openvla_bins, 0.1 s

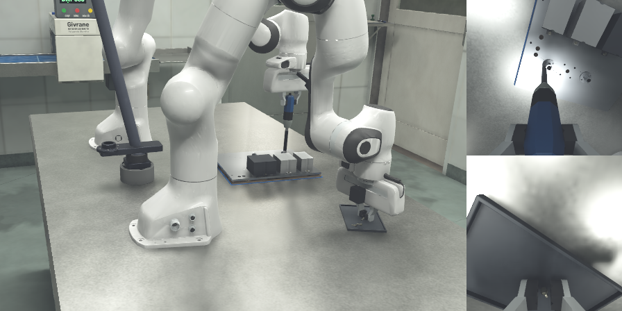R 342 151 1378, -3 95 32, 56 28 -78, 11. L 182 -176 1741, -5 96 27, -80 13 -58, 30. Camera 591, 3 -95 -32

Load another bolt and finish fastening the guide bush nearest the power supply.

128 128 128 128 124 127 36 128 128 128 128 128 128 0
